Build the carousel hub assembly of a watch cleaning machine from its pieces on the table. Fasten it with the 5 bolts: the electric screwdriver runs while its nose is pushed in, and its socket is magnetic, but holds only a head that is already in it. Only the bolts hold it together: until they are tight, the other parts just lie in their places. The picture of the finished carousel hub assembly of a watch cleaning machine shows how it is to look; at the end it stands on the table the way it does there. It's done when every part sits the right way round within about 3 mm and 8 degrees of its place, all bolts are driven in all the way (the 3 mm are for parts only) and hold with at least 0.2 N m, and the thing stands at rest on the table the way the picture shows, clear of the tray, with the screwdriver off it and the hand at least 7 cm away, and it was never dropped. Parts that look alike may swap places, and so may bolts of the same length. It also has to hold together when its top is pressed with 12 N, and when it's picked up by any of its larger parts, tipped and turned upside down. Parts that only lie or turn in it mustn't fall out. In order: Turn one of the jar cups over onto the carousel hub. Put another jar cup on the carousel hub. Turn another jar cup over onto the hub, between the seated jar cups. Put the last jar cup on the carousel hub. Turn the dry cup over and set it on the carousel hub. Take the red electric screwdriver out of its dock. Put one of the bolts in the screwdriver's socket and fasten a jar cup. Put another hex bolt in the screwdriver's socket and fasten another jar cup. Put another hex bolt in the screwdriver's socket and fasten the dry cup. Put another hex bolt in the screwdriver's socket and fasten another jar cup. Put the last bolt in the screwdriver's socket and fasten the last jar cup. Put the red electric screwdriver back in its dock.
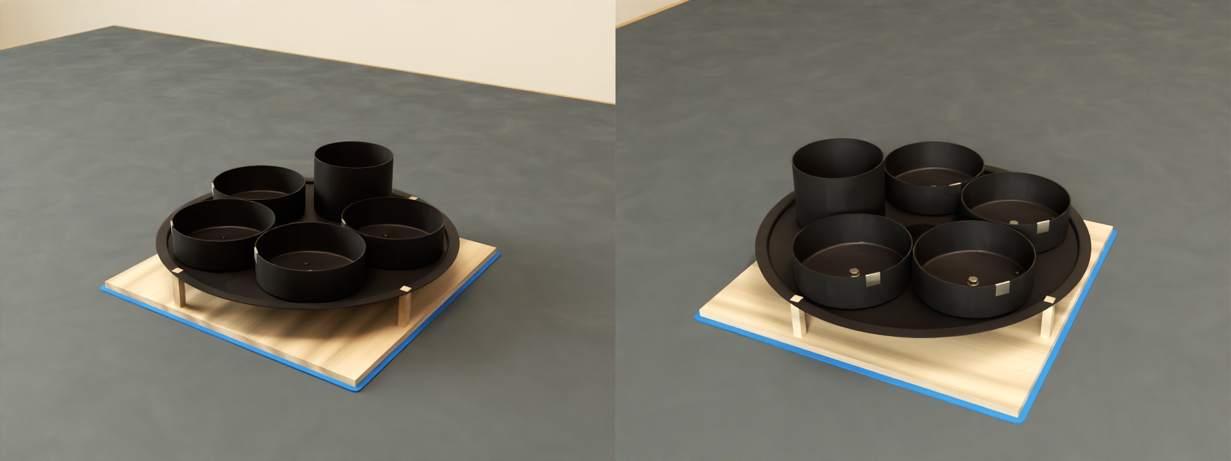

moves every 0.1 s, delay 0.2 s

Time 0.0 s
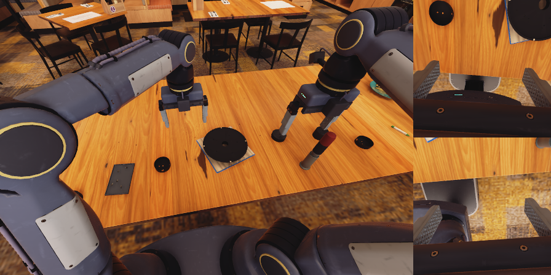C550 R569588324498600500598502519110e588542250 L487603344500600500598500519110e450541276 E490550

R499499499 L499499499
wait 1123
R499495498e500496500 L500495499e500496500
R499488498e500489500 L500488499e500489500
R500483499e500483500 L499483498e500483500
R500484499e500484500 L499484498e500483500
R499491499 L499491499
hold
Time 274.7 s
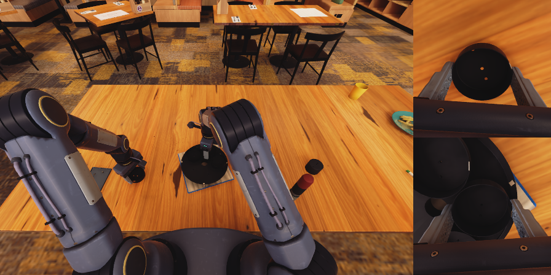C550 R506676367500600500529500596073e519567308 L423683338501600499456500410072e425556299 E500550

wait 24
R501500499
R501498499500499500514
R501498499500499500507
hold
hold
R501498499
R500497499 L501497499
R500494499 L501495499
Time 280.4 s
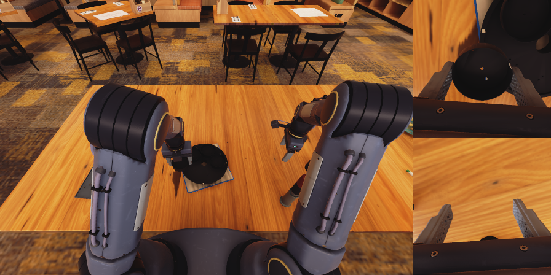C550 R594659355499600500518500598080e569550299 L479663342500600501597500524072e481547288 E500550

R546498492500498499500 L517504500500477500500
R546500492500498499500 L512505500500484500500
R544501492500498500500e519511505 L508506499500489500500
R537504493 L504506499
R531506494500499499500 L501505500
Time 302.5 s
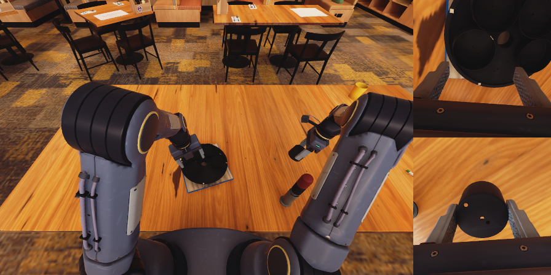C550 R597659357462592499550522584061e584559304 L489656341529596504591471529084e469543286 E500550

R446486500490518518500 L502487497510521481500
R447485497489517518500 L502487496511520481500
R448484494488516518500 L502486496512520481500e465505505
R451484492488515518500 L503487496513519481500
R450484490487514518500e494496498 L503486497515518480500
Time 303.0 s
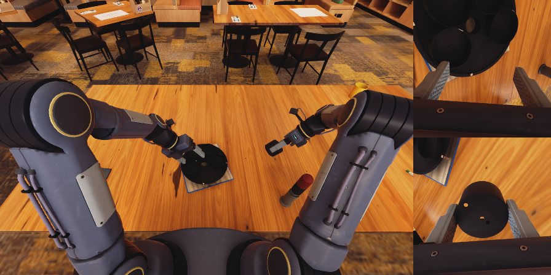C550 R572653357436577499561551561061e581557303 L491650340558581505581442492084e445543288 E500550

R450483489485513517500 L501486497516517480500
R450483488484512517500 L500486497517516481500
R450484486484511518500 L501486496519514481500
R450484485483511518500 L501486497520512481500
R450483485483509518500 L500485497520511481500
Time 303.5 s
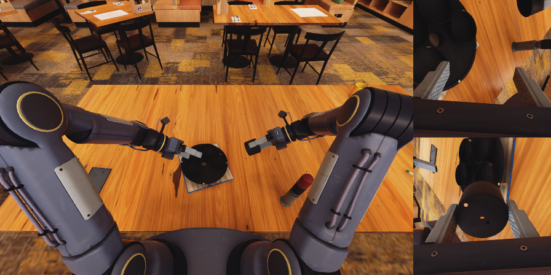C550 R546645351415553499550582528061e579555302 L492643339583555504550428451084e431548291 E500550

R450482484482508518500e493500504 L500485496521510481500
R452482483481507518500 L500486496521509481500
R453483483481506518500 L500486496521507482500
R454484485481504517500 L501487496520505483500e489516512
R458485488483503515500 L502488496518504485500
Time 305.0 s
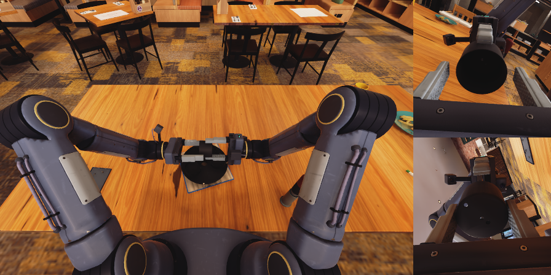C550 R502629337400500500500594466061e573558307 L503631337600499502502465406084e420563304 E500550

L506499499
L504499499500500500460
L502499499500500500460
L500500499500500500460
L500500499500500500460
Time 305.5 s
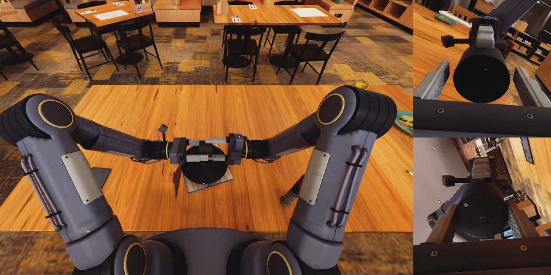C550 R502629337400500500500594466061e573558307 L505630337600499502502465406072e421563305 E500550

L500499499500500500460
L500499499500500500490
L500499499500500500490
L500499499500500500490
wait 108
R500500499500500500518
hold
hold
L500499499
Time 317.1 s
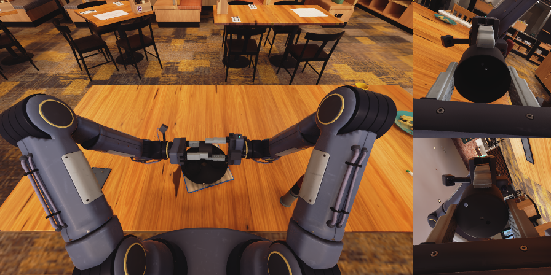C550 R502629337400500500500594466061e573558307 L505631337600499502501465406061e421563305 E500550

hold
R500499499
R501499499
R503499499 L498500499
R506500500e499500501 L496500499
R510500500 L494499499
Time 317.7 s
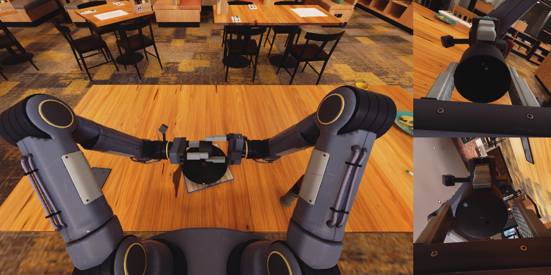C550 R503629337400500500500594466079e573558307 L505631337600499502501465406061e421563305 E500550

R514500499501500499500 L493500499500500502500
R519498500503499498500 L493504499500500506500
R523496501506498496491 L495508499501500512500
R524494504511498492500 L499513499501500518500
R526492507516497488500 L502517498501500524500
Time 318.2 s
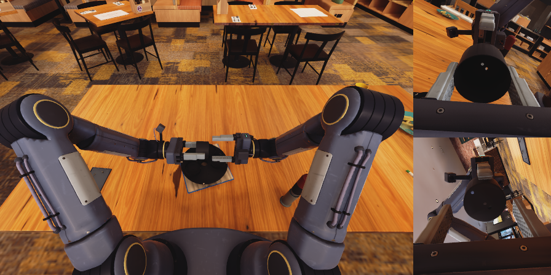C550 R511629338400503499503595470079e576557305 L502633337600508502505465406061e421560302 E500550

R527489509521495484500 L504522498501501531500
R528487511525493481500 L504525499501501536500
R529485510527491480500 L504526499501500537500
R532485509528489479500 L503526499501500538500e546479485
R534486507526487479500 L503524499501500537500
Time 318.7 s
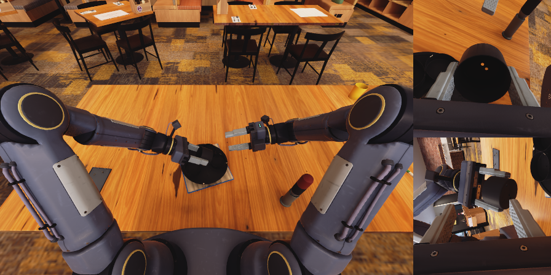C550 R526623344406533496532594511070e578547292 L503645337580560501521473406061e434548293 E500550

R537487506525486478500 L503523500501501538500
R540489504524483478500 L502523499501501537500
R542492502522481479500 L501521499501501534500e577502488
R544495500520479479500 L500520499501500529500
R546497497519478478500 L500519499501500523500
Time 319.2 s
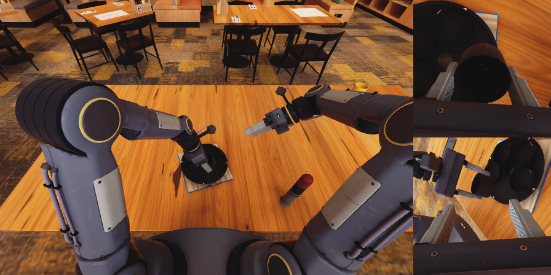C550 R546617347427568495552561560070e578542280 L504657337528596500532491406061e467543287 E500550

R545499493517477478500e499495487 L498516498500500516500
R544500488516476479500 L498513498500500510500
R539501481513477480500 L499509498
R534501473510477481500 L499505498
R528501465508478482500
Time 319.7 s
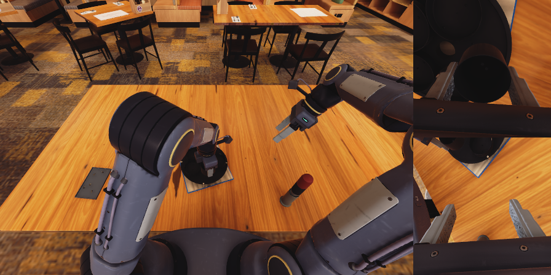C550 R569617343459591497535519592070e579539271 L504665337501600501533500406061e487548286 E500550

R522502459506479483500 L499500499
R519501454505479483500 L499500499
R516501455504480485500
R513502458503483487500
R510504463502486488500
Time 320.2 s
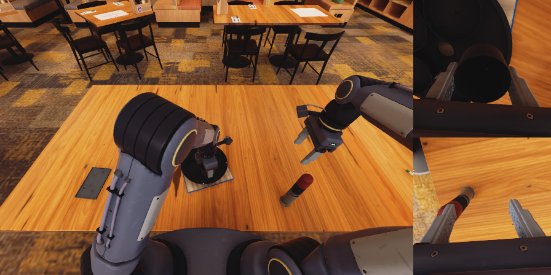C550 R582618322490599499499501600070e585538247 L504665337501600501533500406061e487549286 E500550

R506504473502490491500
R504504483501493494500
R501504491500496497500
R499503496
R499501498
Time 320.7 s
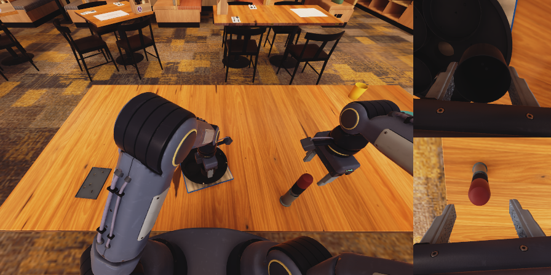C550 R586621310504600502482499598070e588541234 L504665337502600501533500406061e487549287 E500550

R499500498500500500500
hold
R499499499
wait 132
R499500499
R498503499500500499500 L499500499501500500500
R498508498500500498500 L500501500502500499500
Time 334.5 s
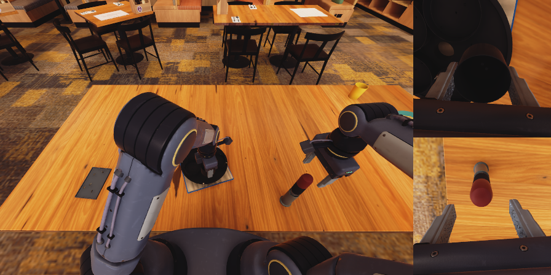C550 R586621310504600502482499598070e588541234 L504665337502600501533500406061e487549286 E500550

R498515498 L500503500502500499500
R498520498501500499500 L500505500502500499500
R499525499 L499508499502500499500
R501528500500500499500 L499511498
R502528500 L499512498
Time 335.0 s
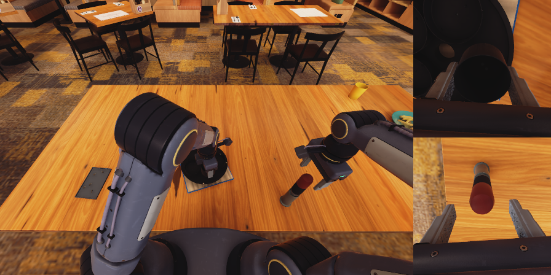C550 R586629310506600502482499598070e587540237 L504667337503600504533503406061e487549287 E500550

R502525500 L499511499
R502522499 L499508499
R501516499 L499504499
R499510499 L500502499
R499505499501500500460 L499502499
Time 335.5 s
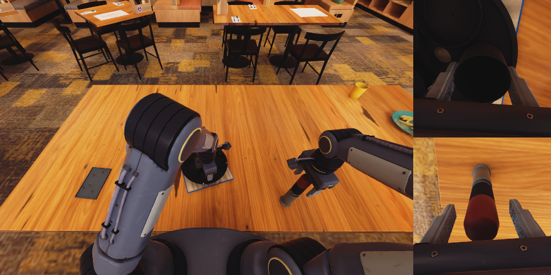C550 R587643310507600502482500598070e585538246 L504673337503600504533503406061e488552290 E500550

R499501499501500500460 L497501499
R499499499500500500460 L497501498
L500501497
R499499500500500499460 L502501498
R499499499500500499460 L501501501
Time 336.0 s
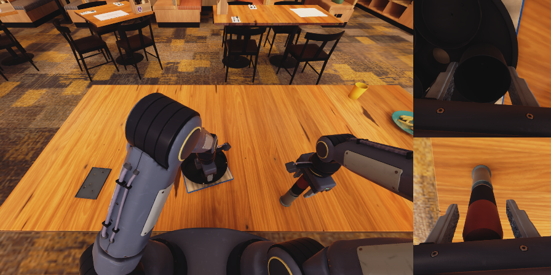C550 R587645310506600502482499598048e584538247 L504674337503600505533503406061e488552290 E500550

L499501502
L497501500
L498501498
L501501497
R500499499500500500500 L502501498
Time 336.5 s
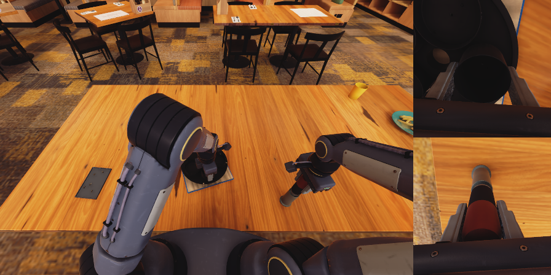C550 R587645310507600502482499598037e585538247 L504674337503600504533503406061e488552291 E500550

L501501501
L500502502
L500502501500498499500
L499502500
L500502500500503500500
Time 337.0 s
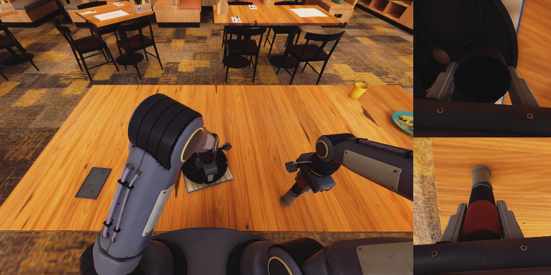C550 R587645311507600502482499598037e585538247 L504674337503600504533503406061e489552291 E500550

L500502499500505500500
L500502499500502500500
L499502499500499500500
hold
hold
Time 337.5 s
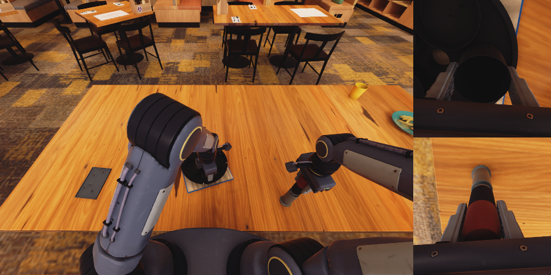C550 R587645310507600502482499598037e585538247 L504674337503600503532502405061e489552291 E500550

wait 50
L500501499
L500500499500500500514
L500499499500500500508
hold
hold
hold
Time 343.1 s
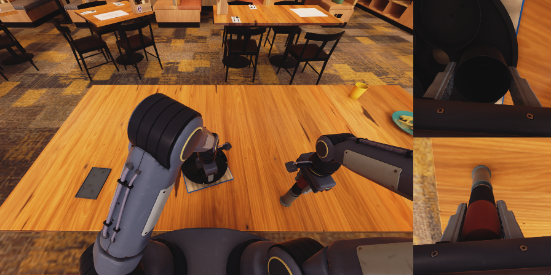C550 R587645310506600502482499598037e585538247 L505674337502600503532502405075e489552291 E500550

hold
hold
L499492499499500501500e502498495
L500482499497500502500
L503474500
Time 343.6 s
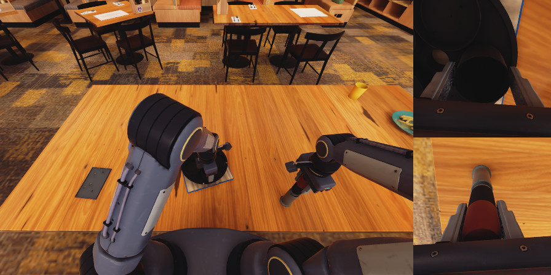C550 R587645310506600502482499598037e585538247 L504673337502600502532502405069e489552290 E500550

L506471501499500500473
L508478502
L508488503
L506497502
L503502501
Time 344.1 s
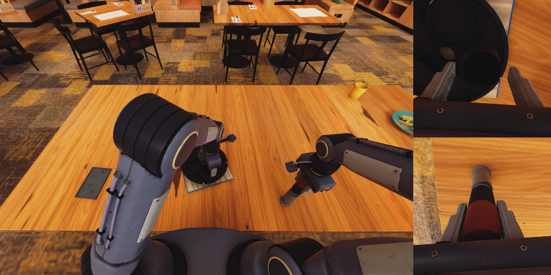C550 R587645310506600502482499598037e585538247 L508661338501600500532500405069e488549285 E500550

L501505500
L500507499
L499507499
L498507499
L499507499
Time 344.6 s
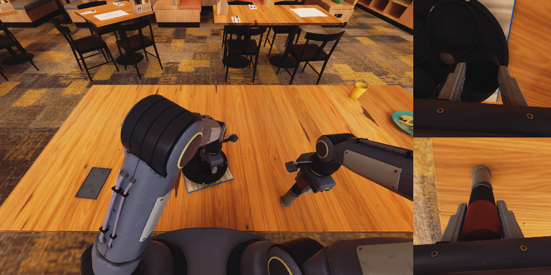C550 R587645310506600502482499598037e585538247 L509664339501600500532500405042e489550287 E500550

L499507499
L499507499
L499510498
L499512498e508507504
L498514498
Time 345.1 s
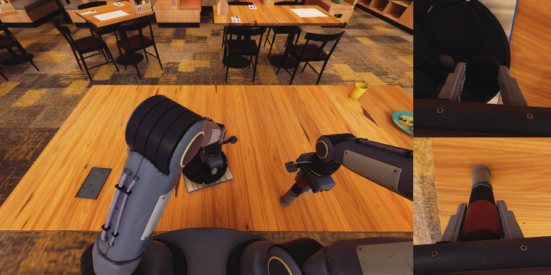C550 R587645311506600502482499598037e585538247 L509666339501600501532501405042e490551288 E500550

L498515499
hold
hold
hold
hold
hold
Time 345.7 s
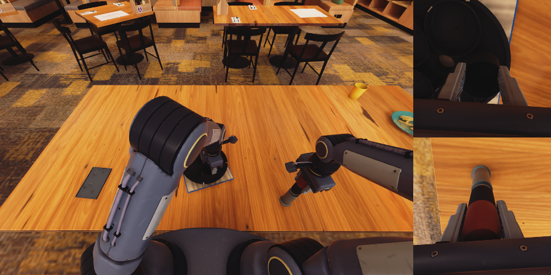C550 R587645311507600503482498598037e585538248 L509666340501600500532500405042e491551288 E500550

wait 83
L499513498
L499511498
L499507498
L499501498
L498494498
L497487498500499500500
L493483498500498500467
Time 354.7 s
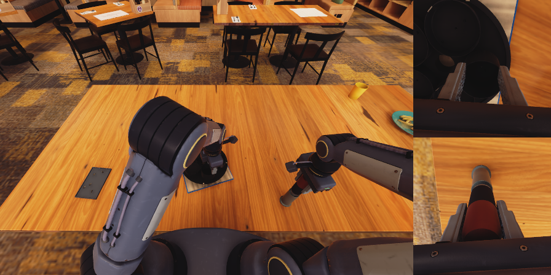C550 R587645310506600502482499598037e585538247 L509665339501600500532500405042e490551287 E500550

L486486497500497500500
L476490497500496500500
L466494497500494500500
L459498498500492500500
L454502498500491500500
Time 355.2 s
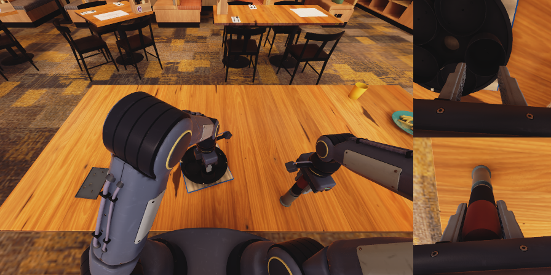C550 R587645310506600502482499598037e585538247 L497659337501600500540500408020e483546284 E500550

L451504497500490500500e481495503
L449504497500490500500
L447503497500489501500
L447502497500490501500
L447502496500490500500
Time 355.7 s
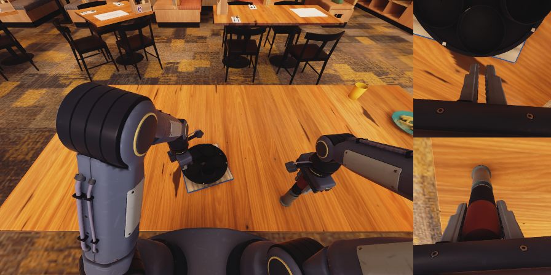C550 R587645310506600502482499598037e585538247 L474660336501600500555499416008e471543285 E500550

L449501497500490500500e478498503
L448500496500489500500
L449499494500489501500
L448498494500490501500
L449498496500490500500
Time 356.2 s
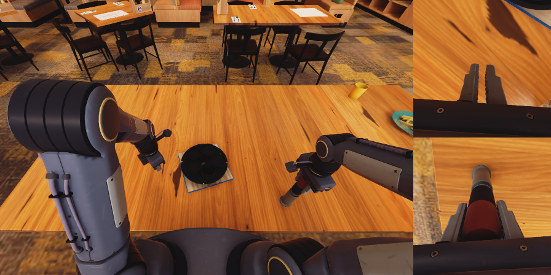C550 R587645310507600502482499598037e585538247 L447661334501600500570499428008e458541286 E500550

L450499498500490500500e481503506
L450499498500490500500
L450500498500490501500
L449502498500489501500
L448503497500489500500
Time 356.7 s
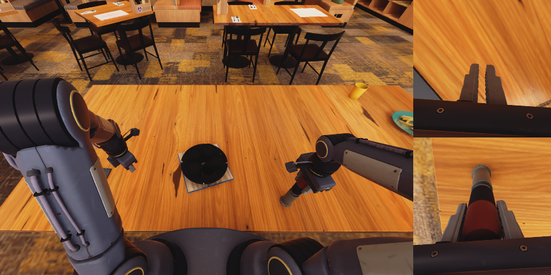C550 R587645310507600502482499598037e585538247 L420660333501600500582499442008e446543288 E500550

L448503496500490500500
L448504495500490500500e480512513
L450508495500490501500
L454512496500491501500
L457516496500491500500
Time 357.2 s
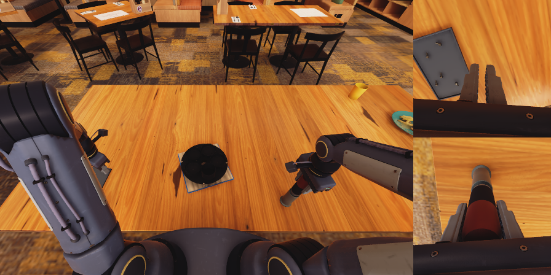C550 R587645310507600502482499598037e585538247 L393663330501600500591499459008e435549295 E500550

L465519497501493500500
L472521497501494501500
L481520498500496501500
L489519499
L494515499501499500500
